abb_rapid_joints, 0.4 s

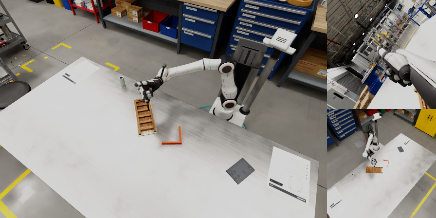R joints 62 12 98 81 81 -47, 581 -390 1047, 77 64 6, 63 -77 7, 0, tips 92 136 113, 31 53 87, 8 50 78, -17 52 69, -40 56 88. Torso joints 179. Base. Camera 1151 50 1847, -54 -32 -78, -51 86 0
MoveAbsJ [61.9,11.7,97.9,81.3,80.5,-47.5], vmax, fine, tool0;
g_MoveTo 0.0;
Set_thumb [91.5,135.7,113.2];
Set_index [31.2,52.9,86.8];
Set_middle [8.0,50.3,78.2];
Set_ring [-16.6,51.8,69.0];
Set_little [-40.1,56.3,88.4];
Set_torso [178.8];
Set_base [0.0,0.0,0.0];

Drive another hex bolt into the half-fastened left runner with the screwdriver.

MoveAbsJ [62.1,12.9,98.7,81.9,81.0,-49.6], vmax, fine, tool0;
Set_thumb [91.0,136.3,112.9];
Set_index [31.3,56.7,83.3];
Set_middle [7.8,54.2,78.1];
Set_ring [-16.7,52.7,67.7];
Set_little [-39.7,57.2,87.4];
Set_base [0.1,0.0,0.0];
